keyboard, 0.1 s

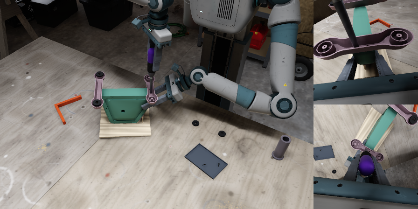R -11 647 878, -9 100 2, -47 -6 88, 33. L -49 855 890, -86 51 -7, -8 0 100, 47. Base. Camera 976, 0 70 72, 100 0 0

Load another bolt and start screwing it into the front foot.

R> x10 L> x10
